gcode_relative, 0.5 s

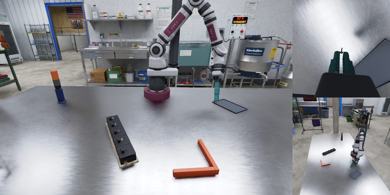R 177 309 822, 40 -4 -92, -75 56 -35, 6. Camera 896 -5 1137, -91 -7 -40, -7 100 -1

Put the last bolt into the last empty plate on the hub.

G91 G1 X75.8 Y-59.9 Z12.7 A4.5 B-13.4 C-16.1 S0.0
